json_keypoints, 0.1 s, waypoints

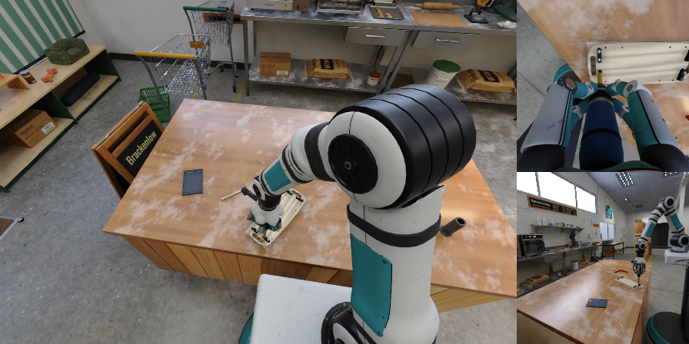R 378 222 149, 4 0 -100, 7 -100 0, 27, tips 0 -27 146, 20 -7 146, 10 15 145, -13 15 146, -24 -8 146. Base. Camera 16 199 900, 62 9 -78, 15 -99 0
{"arm": {"points": [373.2, 222.3, 268.7, 376.2, 245.7, 148.8, 379.6, 198.6, 148.9], "thumb": [0.0, -26.7, 145.7], "index": [20.3, -7.1, 146.1], "middle": [10.2, 14.9, 145.2], "ring": [-13.0, 15.2, 146.4], "little": [-24.0, -8.0, 146.2]}, "base": [0.0, 0.0, 0.000]}

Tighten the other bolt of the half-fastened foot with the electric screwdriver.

{"arm": {"points": [372.0, 223.8, 266.0, 377.2, 239.0, 145.9, 379.6, 206.1, 146.4], "thumb": [1.0, 3.4, 126.7], "index": [-19.5, 4.7, 112.1], "middle": [-12.4, -16.9, 112.3], "ring": [11.1, -18.7, 113.4], "little": [17.1, 2.7, 114.2]}, "base": [0.0, -0.7, 0.000]}
